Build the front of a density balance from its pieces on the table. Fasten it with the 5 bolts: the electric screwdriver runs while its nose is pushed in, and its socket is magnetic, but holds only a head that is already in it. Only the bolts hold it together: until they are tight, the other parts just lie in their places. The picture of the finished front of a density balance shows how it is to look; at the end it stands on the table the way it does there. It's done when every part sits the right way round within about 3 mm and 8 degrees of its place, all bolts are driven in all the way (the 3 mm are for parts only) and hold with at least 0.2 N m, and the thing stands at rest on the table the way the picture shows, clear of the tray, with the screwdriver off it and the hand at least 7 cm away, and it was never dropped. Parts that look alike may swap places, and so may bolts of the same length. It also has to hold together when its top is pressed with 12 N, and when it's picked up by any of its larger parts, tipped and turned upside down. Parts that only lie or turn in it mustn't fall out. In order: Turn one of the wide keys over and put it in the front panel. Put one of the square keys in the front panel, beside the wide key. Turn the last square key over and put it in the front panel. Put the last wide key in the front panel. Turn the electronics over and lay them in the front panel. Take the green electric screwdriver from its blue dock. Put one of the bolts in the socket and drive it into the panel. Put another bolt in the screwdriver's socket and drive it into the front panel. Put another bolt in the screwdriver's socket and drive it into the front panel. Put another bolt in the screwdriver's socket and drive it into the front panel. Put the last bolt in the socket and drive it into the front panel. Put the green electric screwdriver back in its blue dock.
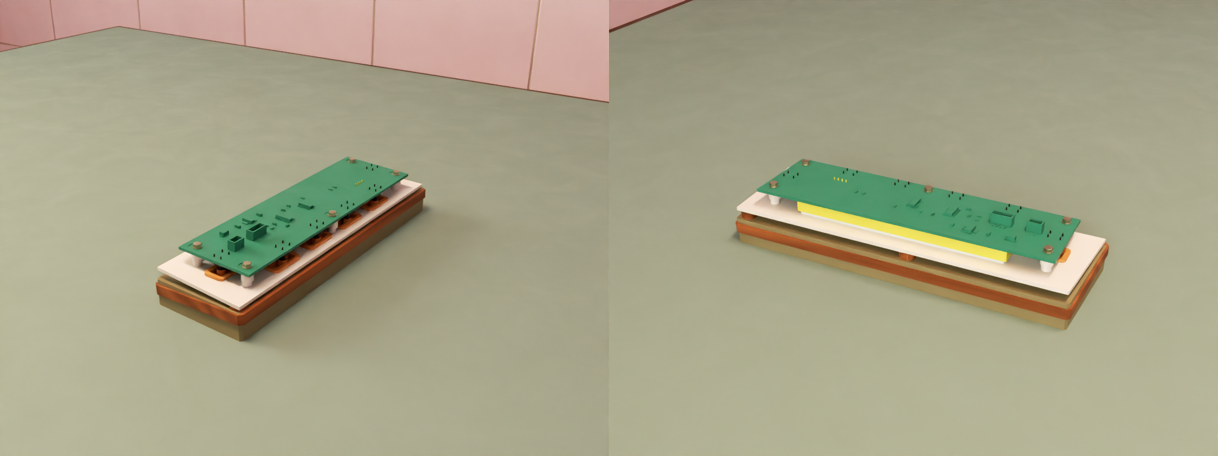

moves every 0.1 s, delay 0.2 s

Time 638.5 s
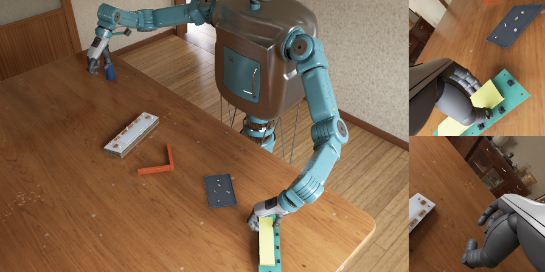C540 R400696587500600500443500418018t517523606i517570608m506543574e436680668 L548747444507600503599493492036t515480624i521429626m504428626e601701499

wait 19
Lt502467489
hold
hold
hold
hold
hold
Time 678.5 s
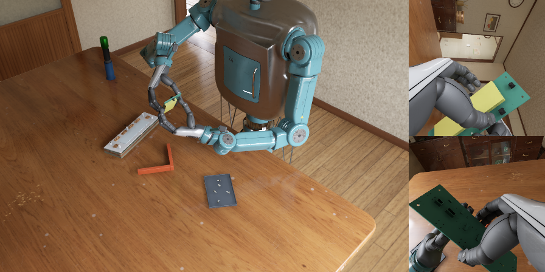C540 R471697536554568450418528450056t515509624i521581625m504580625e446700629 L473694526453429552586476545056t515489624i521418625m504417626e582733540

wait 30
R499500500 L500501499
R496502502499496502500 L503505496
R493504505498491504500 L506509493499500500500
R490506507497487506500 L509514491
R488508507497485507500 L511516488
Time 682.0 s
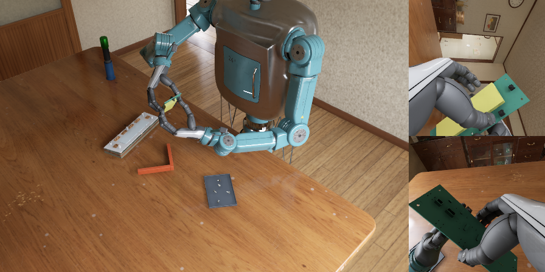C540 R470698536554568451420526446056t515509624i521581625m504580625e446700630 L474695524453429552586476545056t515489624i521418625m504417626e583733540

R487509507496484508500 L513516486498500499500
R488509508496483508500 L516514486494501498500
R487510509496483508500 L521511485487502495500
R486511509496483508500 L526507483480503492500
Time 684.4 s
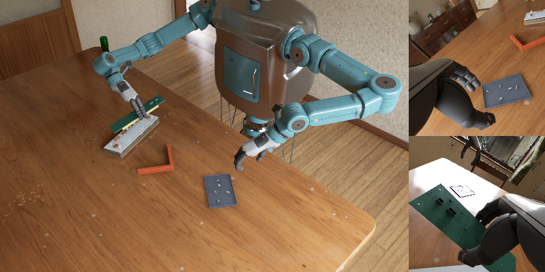C540 R437724559529596497552482417055t515510624i521580625m504580625e441695640 L538720484493598517591499542056t515489624i521418625m504417626e634665501

R488509510496483509500 L513504492493497497500
R490511509497483509500 L505503498
R489510508497484508500
R491511508497485507500
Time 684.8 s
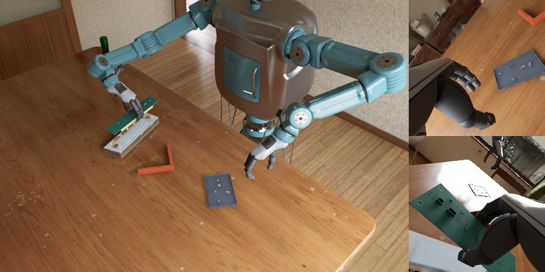C540 R431729563518598498573485433055t515510624i521580625m504580625e440693637 L545723479500600500589500545056t515489624i521418625m504417626e633648503

R493513506498488506500
R496515504498491505500
R498515502
R499514501500498501500
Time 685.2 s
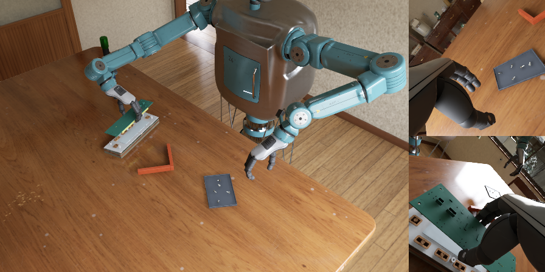C540 R427734566509599496586490450055t515510624i521580625m504580625e440691634 L545723479500600500589500545056t515489624i521418625m504417626e633648503

R500508500m501496499
hold
hold
hold
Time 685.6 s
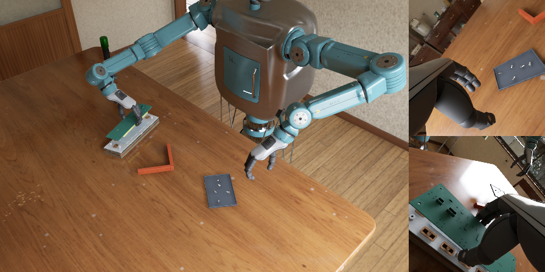C540 R427739566508600496588491453055t515510624i521580625m504580625e441692633 L545723479500600500589500545056t515489624i521418625m504417626e633648503

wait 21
Rm499496499
Ri500496500
Rt501508500
hold
hold
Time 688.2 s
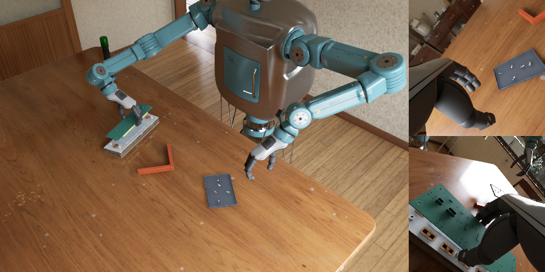C540 R427739566508600496588491453055t515510624i521580625m504580625e441693633 L545723479500600500589500545056t515489624i521418625m504417626e633648503

Rt500508500
hold
hold
hold
Rm501496499
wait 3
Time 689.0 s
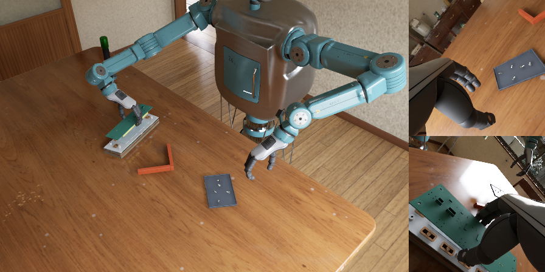C540 R427739566508600496588491453055t516510624i521580625m504580625e441693633 L545723479500600500589500545056t515489624i521418625m504417626e633648503

hold
Rt499508500
hold
hold
hold
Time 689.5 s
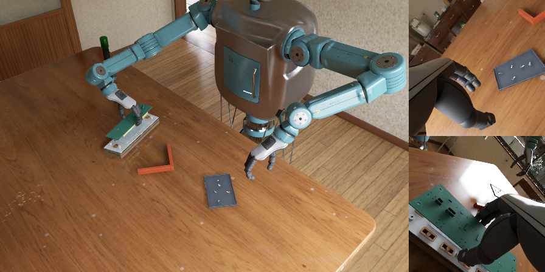C540 R427739566508600496588491453055t515510625i521580625m505580625e441693633 L545723479500600500589500545056t515489624i521418625m504417626e633648503

hold
hold
hold
Rt501508499
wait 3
Rt500508500
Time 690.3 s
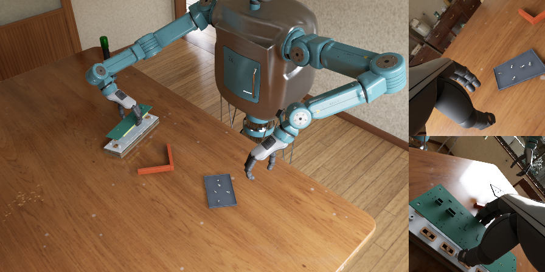C540 R427739566508600496588491453055t515510624i521580625m505580625e441693633 L545723479500600500589500545056t515489624i521418625m504417626e633648503

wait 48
Rm499496500
hold
hold
R500500500
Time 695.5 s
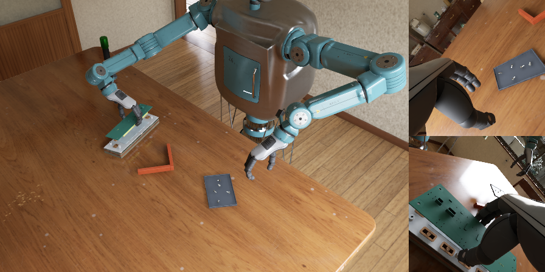C540 R427739566508600496588491453055t515510624i521580625m504580625e441693633 L545723479500600500589500545056t515489624i521418625m504417626e633648503

R500503500499500500500
R501507501497501500500
R501510501496501500500
R501511501497500500500
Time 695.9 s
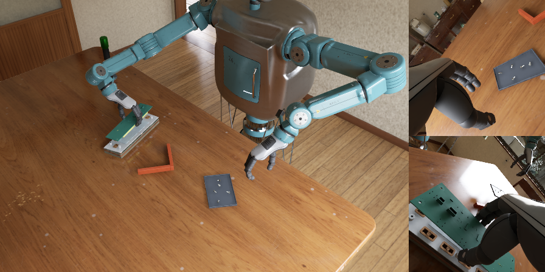C540 R427739566508600496588491453055t515510624i521580625m504580625e441693633 L545723479500600500589500545056t515489624i521418625m504417626e633648503

R500511500498500500500
R501510500m501496499
R501507500499500500500
R500505500
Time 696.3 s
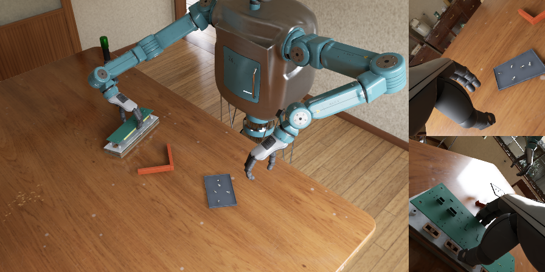C540 R427744566508599491588489453055t515510624i521580625m504580625e442696635 L545723479500600500589500545056t515489624i521418625m504417626e633648503

R500503500
hold
R500500500
hold
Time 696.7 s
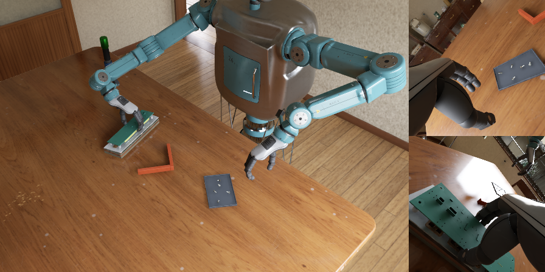C540 R427747566508599490587488453055t515510624i521580625m505580625e442697635 L545723479500600500589500545056t515489624i521418625m504417626e633648503

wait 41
R500499500499500500500
R500499500497500501500
R500499501497500502500
hold
R500500500
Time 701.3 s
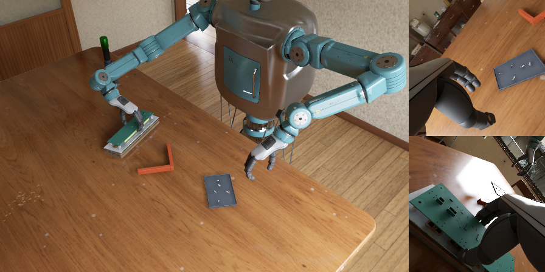C540 R427746566507599488588488453055t515510624i521580625m505580625e442697636 L545723479500600500589500545056t515489624i521418625m504417626e633648503

hold
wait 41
R501501500
hold
R500502500
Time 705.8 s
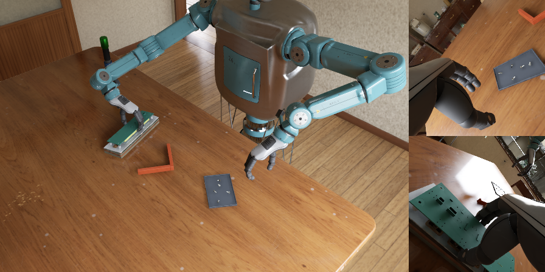C540 R427747566506599487588489453055t515510624i521580625m505580625e442697637 L545723479500600500589500545056t515489624i521418625m504417626e633648503

R500503500
R500503500
R500503500
R500502500
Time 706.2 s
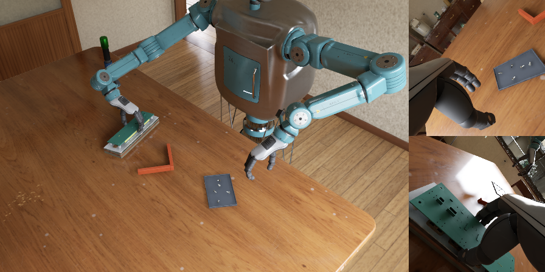C540 R428748566506599487588489453055t515510624i521580625m505580625e443698637 L545723479500600500589500545056t515489624i521418625m504417626e633648503

R500502501
hold
R500502500
hold
hold
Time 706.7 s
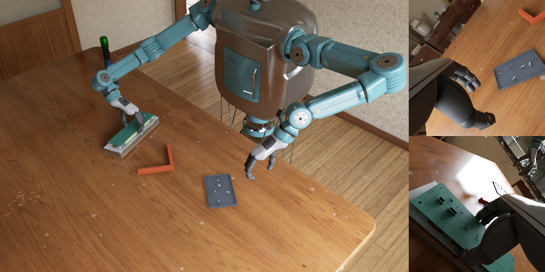C540 R428748566506599487588489453055t515510624i521580625m505580625e443698637 L545723479500600500589500545056t515489624i521418625m504417626e633648502

hold
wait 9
Re511514492
hold
R501502500500501499500
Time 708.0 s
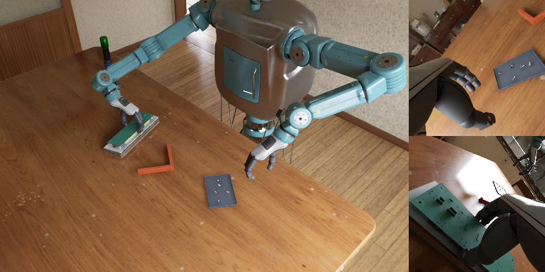C540 R427748566505599487588489453055t515510624i521580625m505580625e443698637 L545723479500600500589500545056t515489624i521418625m504417626e633648502

hold
Rt500505500i500497500m500498499
Rt500501500i500499500m500499500
Rt500499500i500501500m500501500
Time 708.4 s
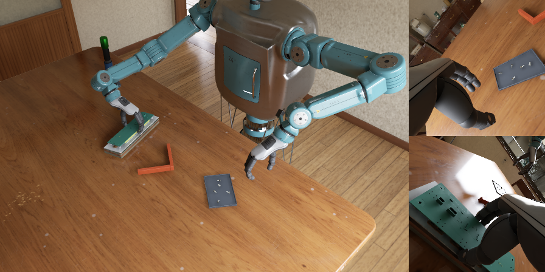C540 R428748566506599487587489453055t515510624i521580625m505580625e445701635 L545723479500600500589500545056t515489624i521418625m504417626e633648502

Rt500498500i500502500m500502500
Rt500498500i500502500m500502500
Rt500497500i500503500m500503500
Rt500491500i500508500m500509500
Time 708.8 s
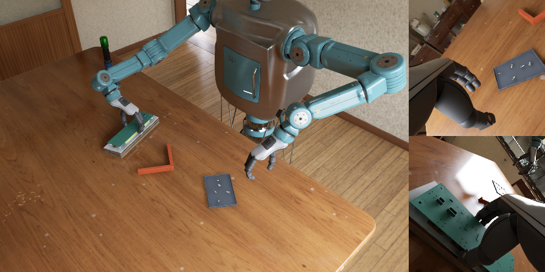C540 R428748566506599487587489453058t515509624i521582625m505582625e446702635 L545723479500600500589500545056t515489624i521418625m504417626e633648503

Rt501489500i500509500m500511500
Rt501488500m500508500
Rt501491500m500502500
Rt500501500
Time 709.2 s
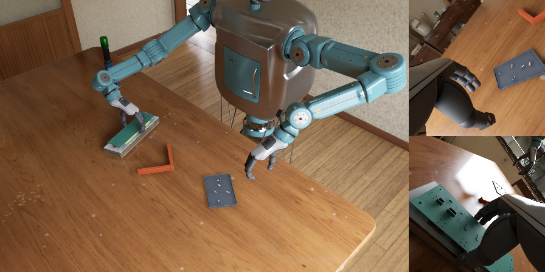C540 R428749566506599487587489453075t515501624i521591625m504592625e446702635 L545723479500600500589500545056t515489624i521418625m504417626e633648503

R500499500t500505500
hold
hold
hold
hold
